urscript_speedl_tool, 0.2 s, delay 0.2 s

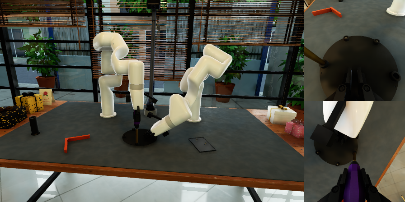R -73 352 898, 0 100 1, 21 1 -98, 29. L -13 493 966, -76 61 21, 27 0 96, 12. Camera 528, 0 29 96, 100 -2 0

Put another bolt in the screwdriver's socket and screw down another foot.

speedl(in_tool([0.000, 0.003, 0.004, 0.00, 0.00, 0.00]), a=5) # right
rq_move(254) # right
speedl(in_tool([0.000, 0.000, 0.000, 0.00, 0.00, 0.00]), a=5) # left
rq_move(221) # left
